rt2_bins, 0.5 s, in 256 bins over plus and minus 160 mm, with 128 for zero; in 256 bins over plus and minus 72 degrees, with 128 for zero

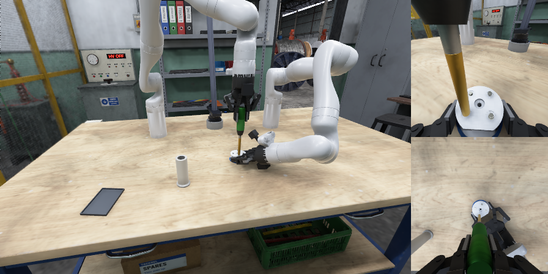R 420 16 201, 0 0 -100, 0 100 0, 29. L 404 25 18, -74 -53 -42, -58 81 0, 65. Camera 1072 -216 415, -91 13 -40, 16 99 -2

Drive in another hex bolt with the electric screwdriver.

0 128 128 120 128 128 128 255 128 128 128 128 128 128 77
